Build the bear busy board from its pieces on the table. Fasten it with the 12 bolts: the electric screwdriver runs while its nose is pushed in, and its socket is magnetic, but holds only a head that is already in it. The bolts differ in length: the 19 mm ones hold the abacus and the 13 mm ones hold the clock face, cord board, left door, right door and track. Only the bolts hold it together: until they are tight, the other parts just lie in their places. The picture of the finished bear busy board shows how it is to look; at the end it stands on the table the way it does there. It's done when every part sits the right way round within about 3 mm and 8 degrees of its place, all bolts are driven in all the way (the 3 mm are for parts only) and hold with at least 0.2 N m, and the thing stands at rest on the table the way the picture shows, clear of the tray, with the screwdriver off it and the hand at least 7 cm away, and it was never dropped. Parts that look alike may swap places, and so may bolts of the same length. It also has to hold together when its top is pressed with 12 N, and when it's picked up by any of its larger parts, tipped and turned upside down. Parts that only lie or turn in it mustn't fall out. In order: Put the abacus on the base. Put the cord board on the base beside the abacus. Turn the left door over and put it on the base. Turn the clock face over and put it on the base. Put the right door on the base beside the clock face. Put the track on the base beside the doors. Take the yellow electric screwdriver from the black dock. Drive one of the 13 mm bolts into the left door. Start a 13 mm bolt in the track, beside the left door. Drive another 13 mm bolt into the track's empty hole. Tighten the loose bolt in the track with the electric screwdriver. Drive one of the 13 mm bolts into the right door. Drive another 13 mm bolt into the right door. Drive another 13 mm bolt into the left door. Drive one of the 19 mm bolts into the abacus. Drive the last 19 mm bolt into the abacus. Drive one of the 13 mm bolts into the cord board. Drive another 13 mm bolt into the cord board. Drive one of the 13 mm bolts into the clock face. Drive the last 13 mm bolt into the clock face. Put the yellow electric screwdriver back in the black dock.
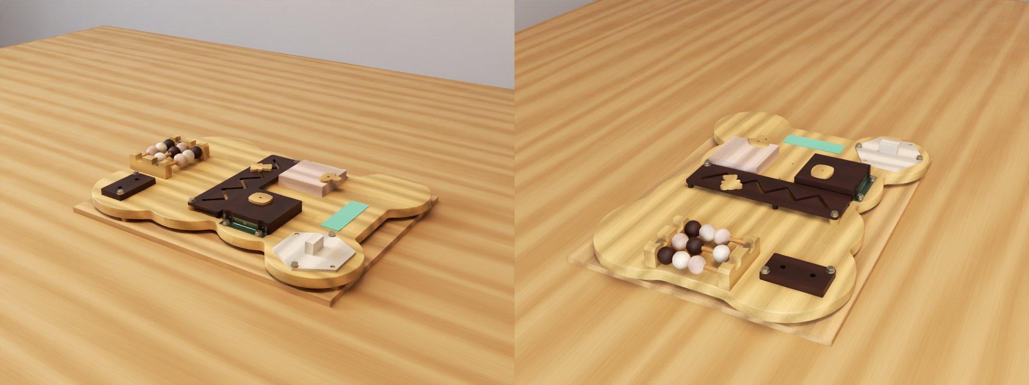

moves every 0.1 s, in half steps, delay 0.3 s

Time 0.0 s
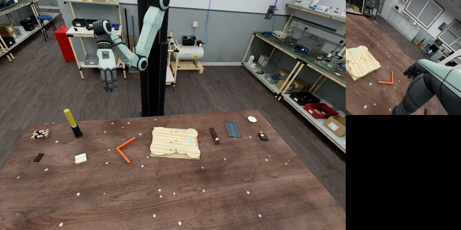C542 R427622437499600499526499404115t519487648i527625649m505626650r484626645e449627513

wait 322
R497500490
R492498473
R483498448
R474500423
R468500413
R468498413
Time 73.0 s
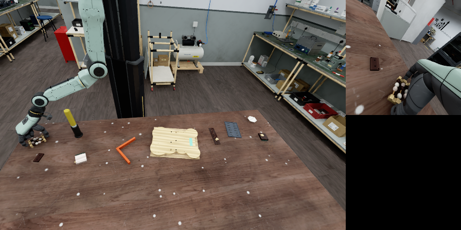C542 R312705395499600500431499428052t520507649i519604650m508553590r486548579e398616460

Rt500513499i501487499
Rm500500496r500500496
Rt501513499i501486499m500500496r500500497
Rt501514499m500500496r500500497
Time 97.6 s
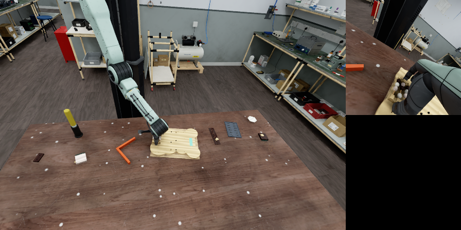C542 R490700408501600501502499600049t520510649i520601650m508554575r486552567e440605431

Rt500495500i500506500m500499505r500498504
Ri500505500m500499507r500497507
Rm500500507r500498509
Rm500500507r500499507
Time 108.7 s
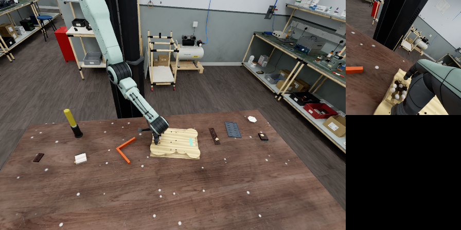C542 R490694408501600501502499600056t520504649i520607650m508552590r486548580e437607434

hold
hold
hold
hold
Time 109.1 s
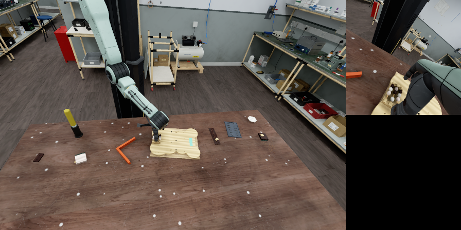C542 R490688408501600501502499600056t520504649i520607650m508552590r486548580e436607435

hold
Ri500501500
Rt500496500i500505500
Rt500490500i500511500
Rt500486499i500511500
Rt500487498i500511498
hold
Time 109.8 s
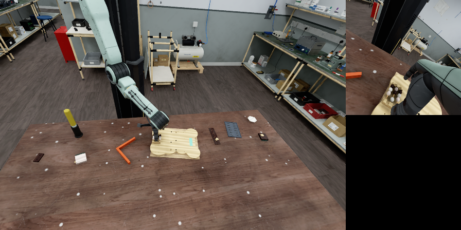C542 R490688408501600501502499600061t520502649i520611650m508552590r486548580e436607435

hold
Rt500499500
hold
hold
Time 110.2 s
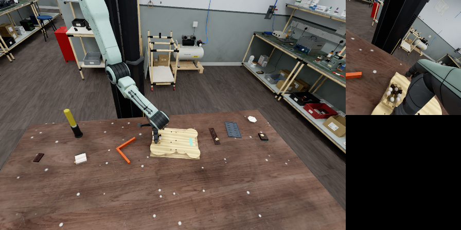C542 R490688408501600501502499600080t519487647i520621650m508552590r486548580e436607435

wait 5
Ri500501500
R492500498500504500500t500504501i500497500
R484498495501512502500t500507501i500493500
R473498492501520502500t500510501i500491500
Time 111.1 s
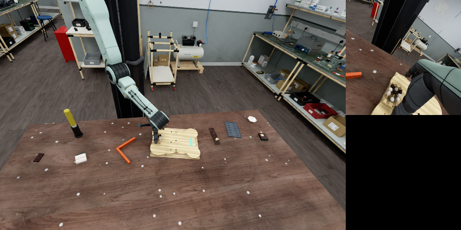C542 R490688408501600501502499600080t519487647i520620650m508552590r486548580e436607435

R461498487499528503500t500510500i500491500
R455500484500534504500t500510500i500490500
R451500486500536504500t500510500i500489497
R450500484500536504500t500510499i500489491
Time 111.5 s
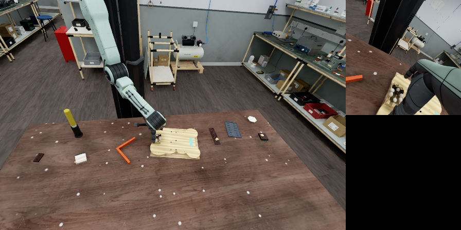C542 R485688406500600501513499599067t520496649i520612650m508552590r486548580e430610437

R450498484500536504500t500510495i501490486
R449496482500536504500t501511487i502492484
R447498483500536504500t502511483i502492490
R447498483500536504500t502508485i501496495
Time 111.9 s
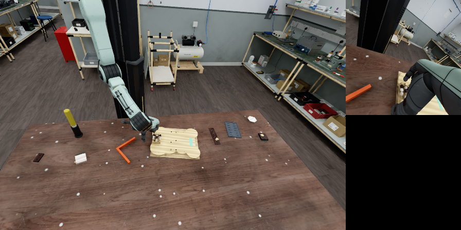C542 R474687403497600502541499591046t520509648i520596644m508552590r486548580e421613442

R449496482500536504500i501496499
R449496482500536504500t500504497
R449500482500536504500
R449500482501536506500t500503500
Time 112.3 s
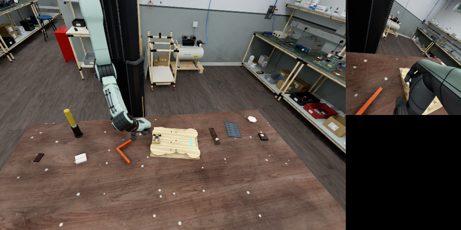C542 R462686399495600504565500576028t522523630i522587631m508552590r486548580e414614448

R447498483501536506500
R449498482498536505500
R449500482498536505500
R449500482499536507500
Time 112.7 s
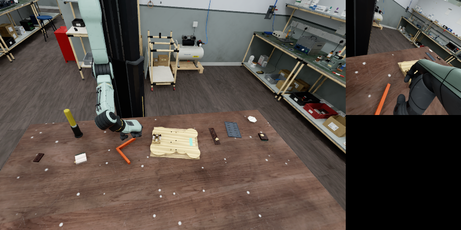C542 R451686395494600507584501554024t522526629i523585630m508552590r486548580e410615453

R447500483501536506500
R447498483500536504500
R450498484498536505500
R450500484499536507500
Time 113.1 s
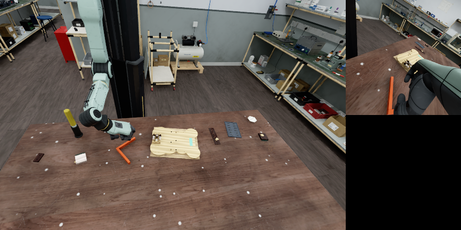C542 R439686391493599509596505528023t522527629i523585630m508552590r486548580e407616457

R450500484501536506500
R450498484500536504500
R450500484500536504500
R449500482501536506500
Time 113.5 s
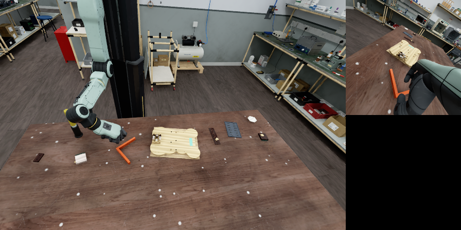C542 R427685388492599512600508500023t522527629i523585630m508552590r486548580e406616461

R449498482499536507500
R449496482499536507500
R450496484500536504500
R449498482500536504500
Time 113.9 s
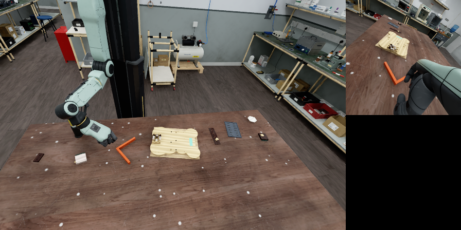C542 R416685384493599515595511471023t522527629i523585630m508552590r486548580e406616463

R448500481501536506500
R448498481499536507500
R449496482499536507500
R450498484500536504500
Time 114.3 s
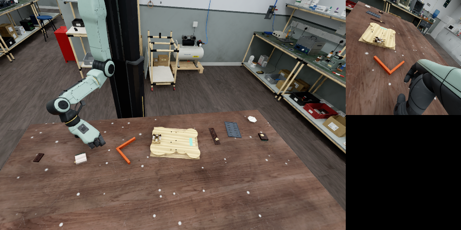C542 R404684381495598517583514446023t522527629i523585630m508552590r486548580e406616464

R447498483500538504500
R447500483501538506500
R450500484501536506500
R457502487498536505500
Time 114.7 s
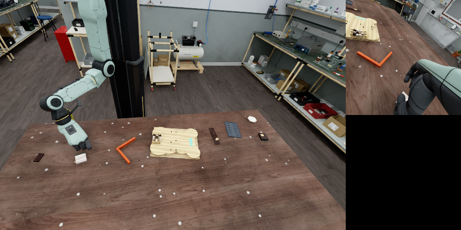C542 R393684377497598519563516424023t522527629i523585630m508552590r486548580e406616464

R458504491497536504500
R464506497497536504500
R468508499496536505500
R469508501496536505500
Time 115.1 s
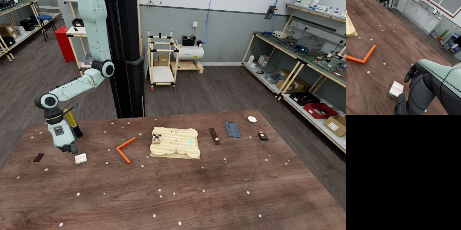C542 R382684374500598519538518409023t522527629i523585630m508552590r486548580e406616464

R468508504496536505500
R467510502495536503500
R467512502496536502500
R469512501497536504500
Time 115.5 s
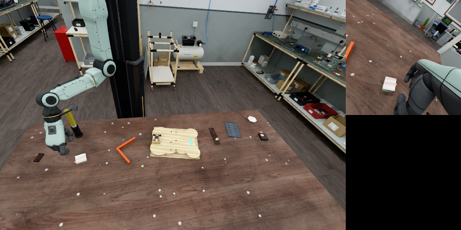C542 R375686374503599516511516402023t522527629i523585630m508552590r486548580e408616467

R469510501496538505500
R470508503496538505500
R470510503497536504500
R470510503497536504500
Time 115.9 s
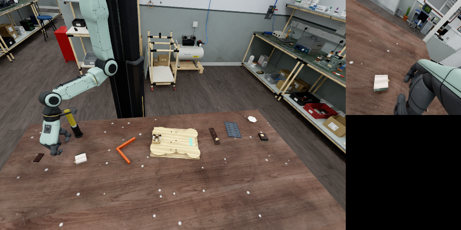C542 R367688374505599512482513402023t522527629i523585630m508552590r486548580e410616469

R469510501496536502500
R469510501496536502500
R467510502496536505500
R470510503496538505500
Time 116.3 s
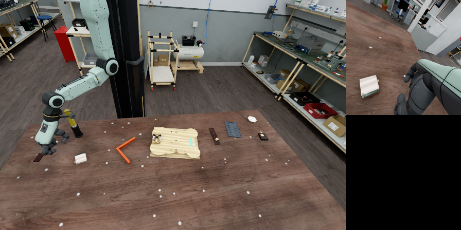C542 R360690374507599508455510411023t522527629i523585630m508552590r486548580e410616470

R470510503497538504500
R470508503497536504500
R469508501497536504500
R469510501497536504500
